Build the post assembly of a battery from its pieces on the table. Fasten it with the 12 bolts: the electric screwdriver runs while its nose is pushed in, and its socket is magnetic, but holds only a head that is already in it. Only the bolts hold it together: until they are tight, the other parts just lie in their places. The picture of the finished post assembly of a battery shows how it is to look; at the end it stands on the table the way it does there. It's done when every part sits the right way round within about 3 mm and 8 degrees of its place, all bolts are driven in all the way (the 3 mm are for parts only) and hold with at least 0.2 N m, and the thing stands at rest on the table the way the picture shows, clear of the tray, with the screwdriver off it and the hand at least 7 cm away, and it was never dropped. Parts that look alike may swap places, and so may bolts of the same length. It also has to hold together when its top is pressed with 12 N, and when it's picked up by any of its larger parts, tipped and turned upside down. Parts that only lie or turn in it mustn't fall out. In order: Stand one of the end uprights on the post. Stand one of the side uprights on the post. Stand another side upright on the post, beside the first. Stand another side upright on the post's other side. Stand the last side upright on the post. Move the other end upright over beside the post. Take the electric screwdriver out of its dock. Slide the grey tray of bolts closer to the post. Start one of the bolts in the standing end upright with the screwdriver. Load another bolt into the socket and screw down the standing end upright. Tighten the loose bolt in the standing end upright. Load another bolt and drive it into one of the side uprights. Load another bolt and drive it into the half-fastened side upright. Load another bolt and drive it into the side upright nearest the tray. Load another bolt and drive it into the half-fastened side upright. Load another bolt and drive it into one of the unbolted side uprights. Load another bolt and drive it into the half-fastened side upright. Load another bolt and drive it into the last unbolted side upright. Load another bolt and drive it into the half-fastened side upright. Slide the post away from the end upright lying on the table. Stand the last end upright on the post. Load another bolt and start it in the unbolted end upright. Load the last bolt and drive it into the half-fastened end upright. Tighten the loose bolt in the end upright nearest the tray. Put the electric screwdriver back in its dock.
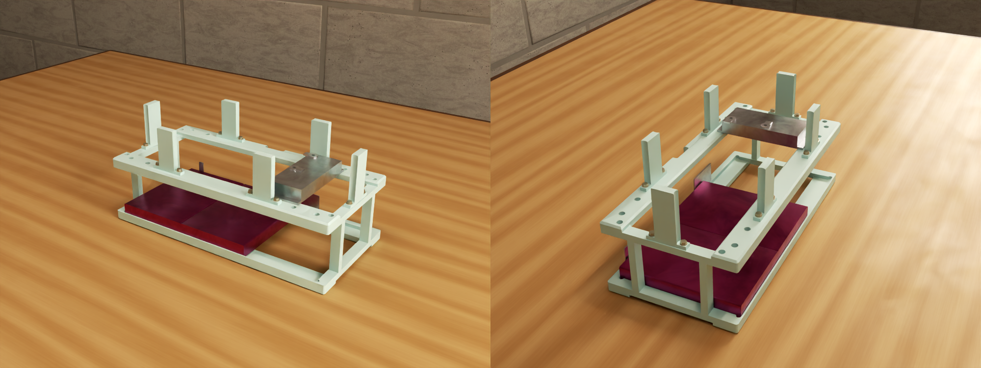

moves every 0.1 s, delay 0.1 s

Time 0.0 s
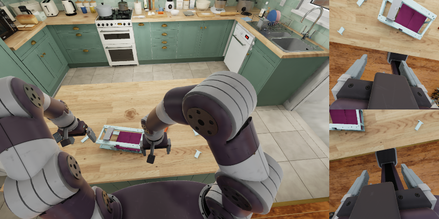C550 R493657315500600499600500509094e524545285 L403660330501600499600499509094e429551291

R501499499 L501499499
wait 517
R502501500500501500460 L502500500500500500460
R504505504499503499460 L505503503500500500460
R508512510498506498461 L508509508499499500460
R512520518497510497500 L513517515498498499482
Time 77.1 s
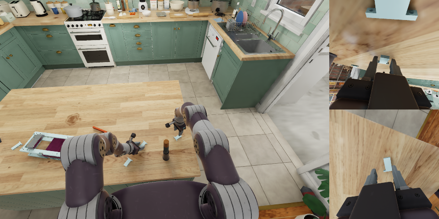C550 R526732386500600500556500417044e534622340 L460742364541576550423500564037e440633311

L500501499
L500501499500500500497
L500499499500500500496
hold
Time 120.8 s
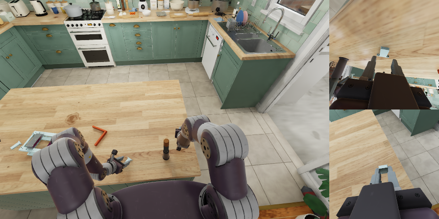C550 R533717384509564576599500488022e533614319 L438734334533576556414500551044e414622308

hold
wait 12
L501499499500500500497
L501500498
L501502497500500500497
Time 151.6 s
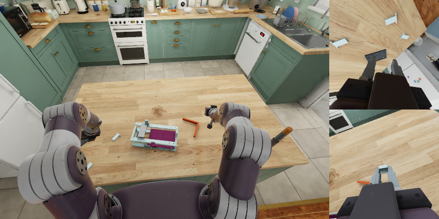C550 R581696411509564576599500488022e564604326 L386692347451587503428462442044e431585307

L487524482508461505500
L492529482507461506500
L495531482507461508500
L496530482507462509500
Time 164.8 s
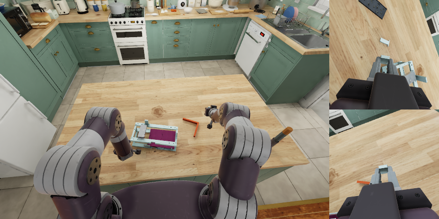C550 R581695411509564576599500488022e564604326 L435702349463572558552464577022e456591309

L535498509498537512497
L536499509500537513497
L536498510502536513497
L534499509504533513497
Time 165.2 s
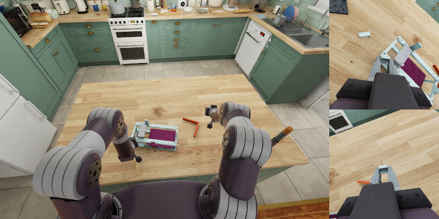C550 R581695411509564576599500488022e564603326 L450701354486571569591481538022e458591308

L532499508506529511497
L524498506506522508497
L514498504504515505497
L506498502502507502500
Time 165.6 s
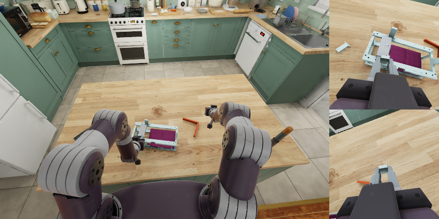C550 R581695411509564576599501488022e564603325 L464701357505565576600498495022e460594309

L502499501
L500499500
L499499500500500500500
L499499499
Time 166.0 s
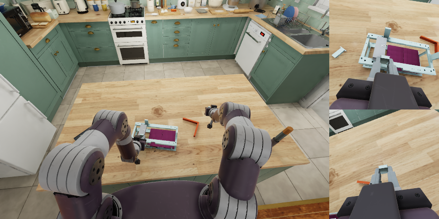C550 R581695411509564576599501488022e564603325 L466701358509564576599500489022e460595309

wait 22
L500500499
L500502499501500500500
L499504499
L499504499
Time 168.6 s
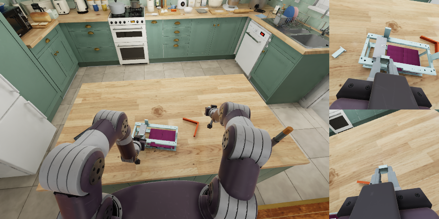C550 R581695411509564576599501488022e564603325 L466701358509564576599500489022e460595309

L499504500
L500504499
L500504499
L499504499501501500500
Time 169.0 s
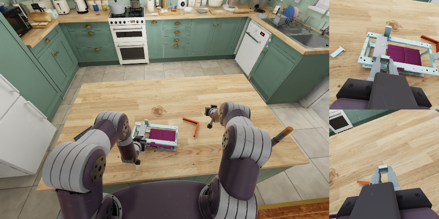C550 R581695411509564576599500488022e564603325 L466703358509564577599500488022e460597310

L499503499
L499502499
L500501499
L500500499
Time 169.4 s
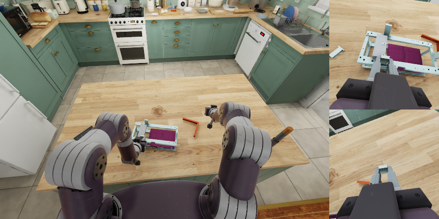C550 R581695411509564576599500488022e564603325 L466705358510563577599500488022e460600310

L499500499
L499501499
hold
hold
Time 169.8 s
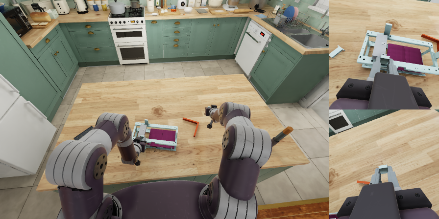C550 R581695411509564576599501488022e564603326 L465706358509563577599500488022e460600310

L500500499
L500500499
L500501499
hold
L500499499
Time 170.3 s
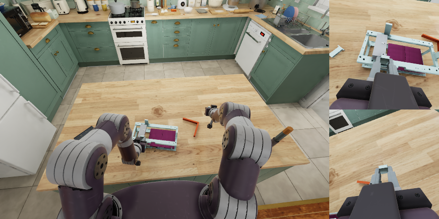C550 R581695412509564576599500488022e564603326 L466706358509563577599500488022e460601311

hold
hold
hold
hold
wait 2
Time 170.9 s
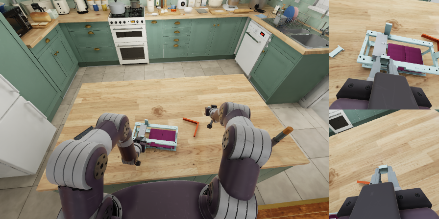C550 R581695411509564576599500488022e564603325 L466706358509563577599500488022e460600310

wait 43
R501499497 L500499499500500499514
R505499494 L500499499500500499511
R512499489499500500500 L499498497
R520499482 L498494492
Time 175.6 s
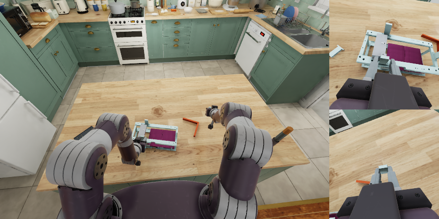C550 R583695410509565576599500488022e565603325 L466706358510563577599500488033e460600310

R526499477 L497487486500499500511
R527499475 L496479480499499501500
R524498479501500499500 L492481480494495501500
R516498486 L485497484487489502500
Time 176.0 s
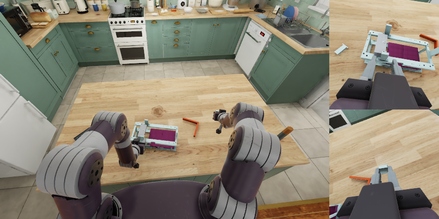C550 R593695401509565576599500488022e572600322 L464699351508565576599500490044e459595308

R509498493501500500497 L481511488482484501500
R503499497500500500497 L480516489479480499500
L480515487479478497500
R499499499500500500497 L480514486480476495500
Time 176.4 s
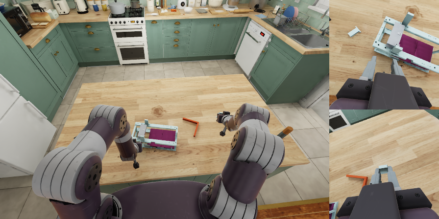C550 R597695398509564576599500488022e575600320 L457704346492582556599500514044e460587308

R499498499500500500497 L481514486481474492500
R499498499500500500497 L483513486482473489500
L485512487483472487500
L486511488485472485500
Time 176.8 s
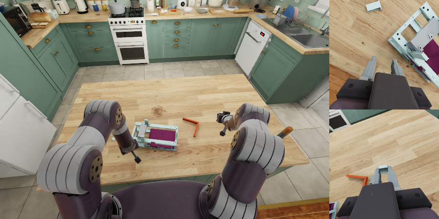C550 R597695398509564576599500488022e575599320 L449709341488596527586496551044e456586312

L487511489487472483500
L489510490488471482500
L490509490489471481500
L491508491490472481500e466515501
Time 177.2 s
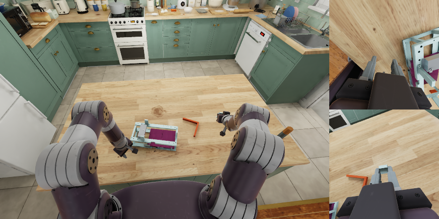C550 R597695398509564576599500488022e575599320 L444715336510599505549491587044e441591314

L492507493492472480500
L492507494494472480500
L492506494496473480500
L493505495497473480500
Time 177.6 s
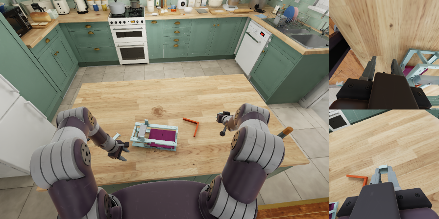C550 R597695398509564576599500488022e576600320 L442718334535594504511492599044e430597313

L493505496498474480500
L493505497498476482500
L494503498499480485500
L496502499500487490500
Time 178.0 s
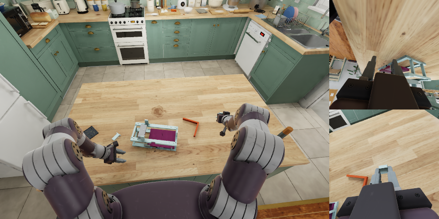C550 R597695398509564576599500488022e576600320 L439720333556581518472498596044e417606308

L498500499500493495500
L500500499500497498500
L500499499
hold
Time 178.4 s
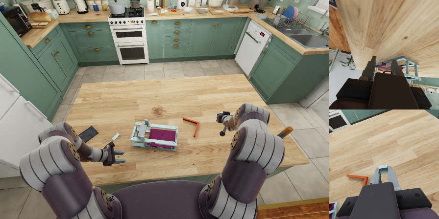C550 R597695398509564576599500488022e576600320 L438720333560577524463500593044e413609305

hold
hold
B500505500
B500514500
L498500499 B500524500
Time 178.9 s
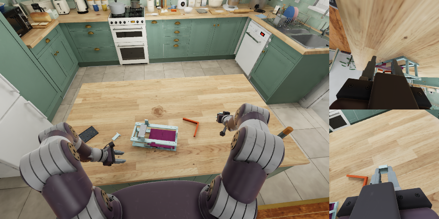C550 R597695398509564576599500488022e575600320 L437720333560577524463500593044e412609305

B500533500
B499542501
B499550501
B499556501
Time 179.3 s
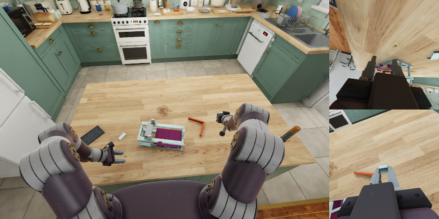C550 R596695398509564576599500488022e574599320 L437720333560577524463500593044e412609305

B499562500
B499565500
B499567501
B499568501
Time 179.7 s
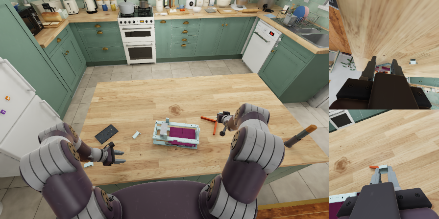C550 R597695398509564576599500488022e575600320 L437720333560577524463500593044e413609305

B500568501
B500565501
B499561501
B499556500
